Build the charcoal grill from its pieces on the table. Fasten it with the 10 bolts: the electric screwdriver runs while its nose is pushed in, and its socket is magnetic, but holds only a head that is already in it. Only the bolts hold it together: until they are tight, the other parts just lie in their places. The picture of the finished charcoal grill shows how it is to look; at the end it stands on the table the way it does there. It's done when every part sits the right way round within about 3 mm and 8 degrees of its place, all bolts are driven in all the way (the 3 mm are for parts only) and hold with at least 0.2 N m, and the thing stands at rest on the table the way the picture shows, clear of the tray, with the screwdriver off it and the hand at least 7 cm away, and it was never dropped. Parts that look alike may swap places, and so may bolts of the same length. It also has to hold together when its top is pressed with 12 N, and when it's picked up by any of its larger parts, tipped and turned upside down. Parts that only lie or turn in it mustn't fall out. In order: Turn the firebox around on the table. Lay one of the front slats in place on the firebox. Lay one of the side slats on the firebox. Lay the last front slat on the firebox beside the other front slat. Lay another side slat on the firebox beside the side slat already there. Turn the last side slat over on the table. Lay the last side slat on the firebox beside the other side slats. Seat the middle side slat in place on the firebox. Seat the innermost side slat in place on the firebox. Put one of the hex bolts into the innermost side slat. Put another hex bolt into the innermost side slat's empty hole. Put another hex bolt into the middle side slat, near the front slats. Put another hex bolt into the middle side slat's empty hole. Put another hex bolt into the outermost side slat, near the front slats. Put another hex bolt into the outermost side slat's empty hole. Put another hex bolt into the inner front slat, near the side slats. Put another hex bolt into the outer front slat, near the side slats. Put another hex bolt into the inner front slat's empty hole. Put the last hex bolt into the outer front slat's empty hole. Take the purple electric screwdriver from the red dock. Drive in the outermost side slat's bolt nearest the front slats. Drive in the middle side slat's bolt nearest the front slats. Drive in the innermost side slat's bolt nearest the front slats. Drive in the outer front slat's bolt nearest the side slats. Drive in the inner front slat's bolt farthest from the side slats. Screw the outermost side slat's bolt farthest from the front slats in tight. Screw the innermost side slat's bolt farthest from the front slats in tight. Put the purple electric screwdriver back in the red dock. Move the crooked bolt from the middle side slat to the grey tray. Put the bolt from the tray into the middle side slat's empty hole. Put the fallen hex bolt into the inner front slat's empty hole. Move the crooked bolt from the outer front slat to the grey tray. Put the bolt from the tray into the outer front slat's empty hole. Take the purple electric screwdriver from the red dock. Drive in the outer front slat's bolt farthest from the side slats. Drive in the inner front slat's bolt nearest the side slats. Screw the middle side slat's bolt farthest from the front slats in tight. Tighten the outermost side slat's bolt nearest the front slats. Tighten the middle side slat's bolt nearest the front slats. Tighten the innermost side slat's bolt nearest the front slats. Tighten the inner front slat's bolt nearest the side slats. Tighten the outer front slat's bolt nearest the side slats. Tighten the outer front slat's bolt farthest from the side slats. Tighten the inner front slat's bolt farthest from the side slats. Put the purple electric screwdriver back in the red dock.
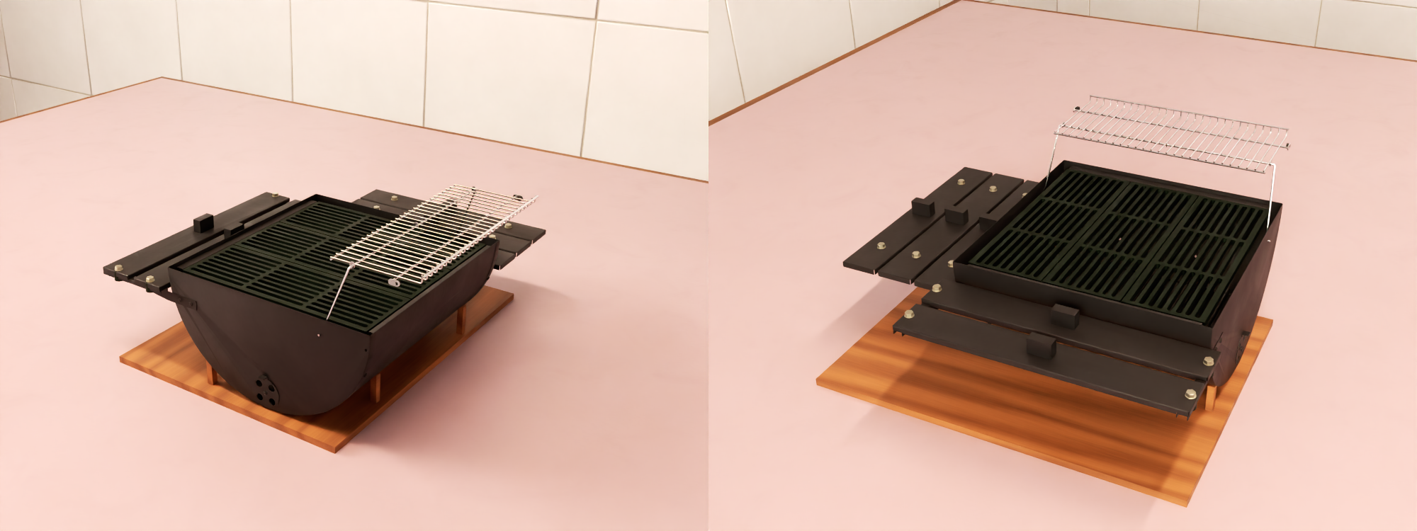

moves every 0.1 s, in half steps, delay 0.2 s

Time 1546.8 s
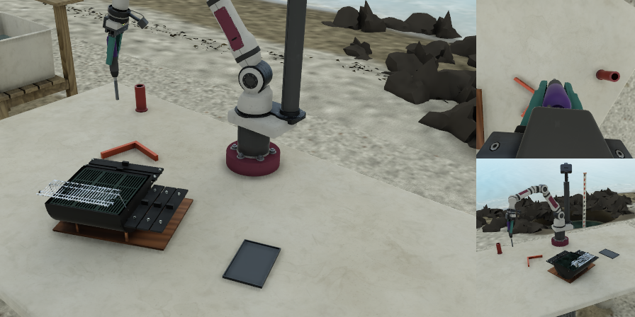C529 R399645660475597506524501597029

R494498391498470499500
R501496389498470499500
R507496391497470500500
R511496392497470500500
R516496393498470499500
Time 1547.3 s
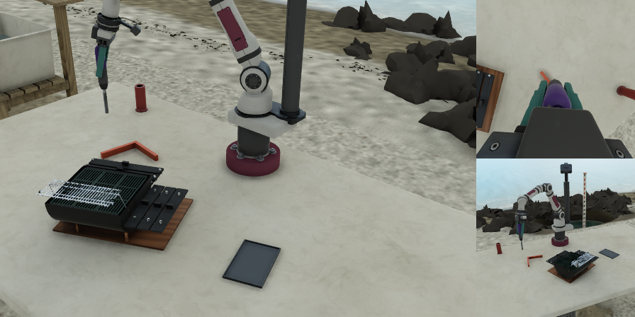C529 R398645632474597499497501600029

R521498393500468500500
R526498394499468502500
R532498396498468499500
R538496399498468499500
R543496401498468499500
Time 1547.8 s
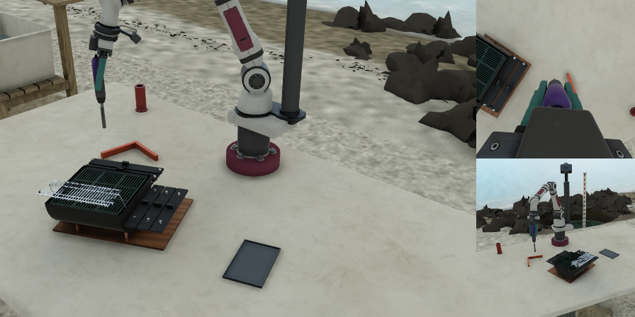C529 R403645604475596492469500595029

R549496403498466499500
R554496404497466497500
R560498406497466497500
R564496410498466499500
R569496414498466499500
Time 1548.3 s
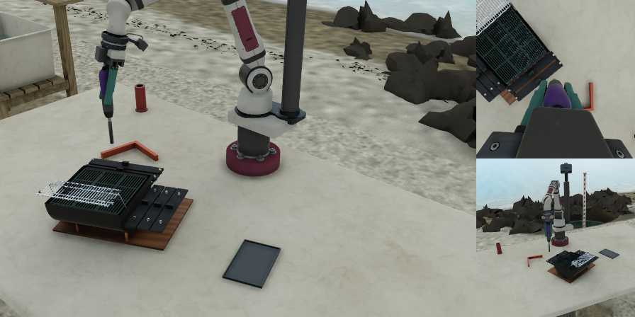C529 R416644578479597485442500582029

R572496420498466499500
R577498423498466499500
R580498429498464499500
R583496434498464499500
R590496439498464499500
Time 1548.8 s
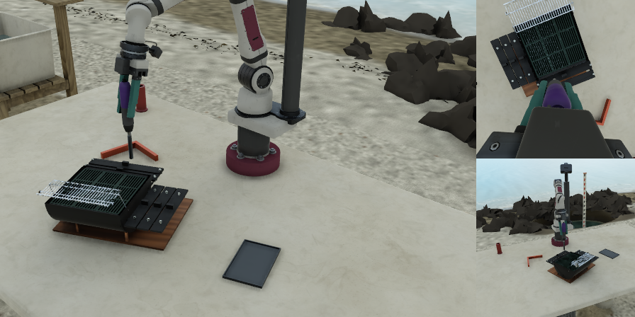C529 R435644557484597480420500560029

R590500445500464497500
R589502452498464496500
R582504461497468497500
R557510475498478499500
R530514486500488497500
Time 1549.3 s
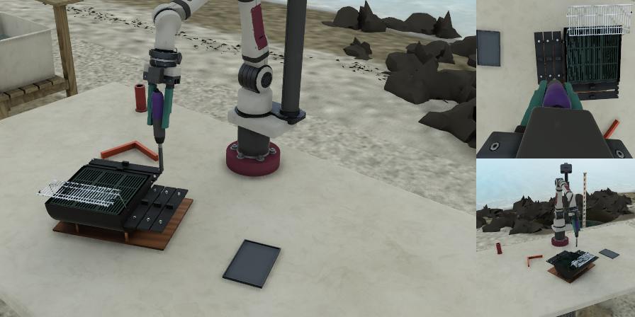C529 R459644543492597475405500532029

R512510495
hold
hold
hold
hold
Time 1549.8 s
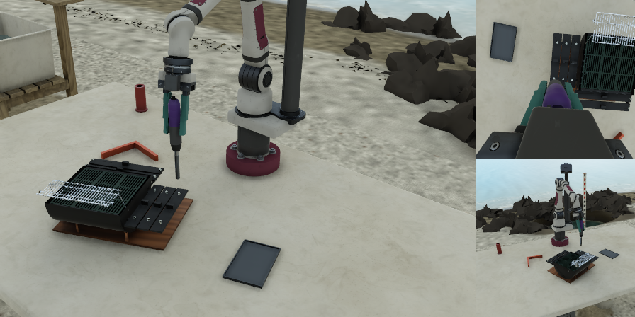C529 R465647540495597475403501524029

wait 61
R500502500
R497508500499500502500
R497518500497500500500
R497526503
R497528503
R499526502
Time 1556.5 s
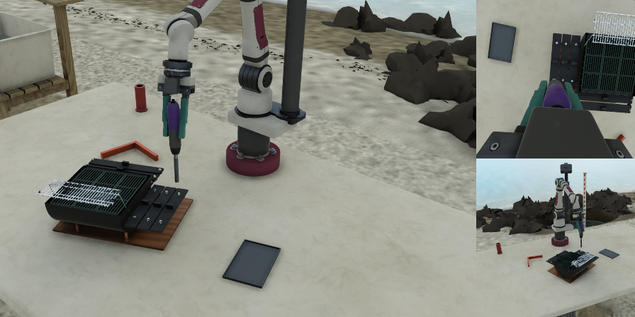C529 R464651540495596473403501524029

R502524501
R500518500
R500510500
R500504500
hold
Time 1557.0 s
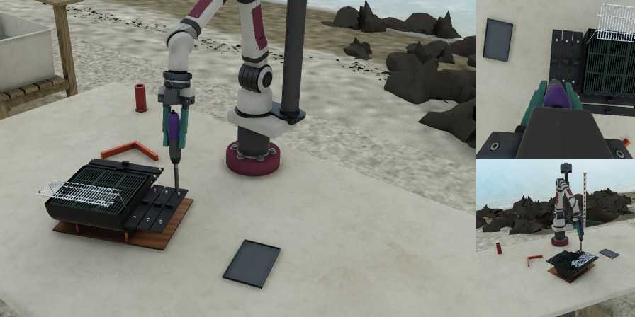C529 R464656540495596473403501524029

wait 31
R502500501
R502504501
R500506500
hold
hold
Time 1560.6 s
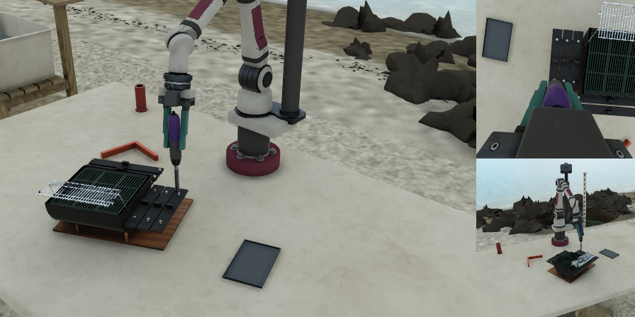C529 R464657540495596473403501524029

hold
hold
hold
hold
hold
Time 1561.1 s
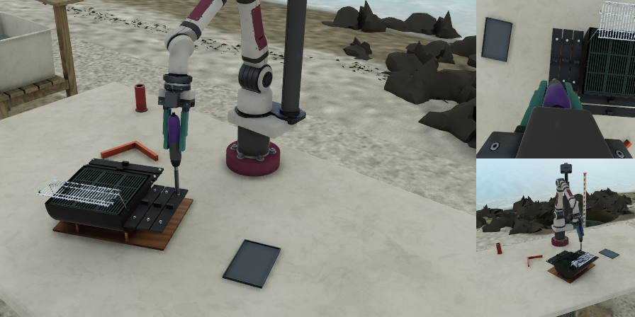C529 R464658540495596473403501524029

hold
hold
hold
R500500500
R500502500
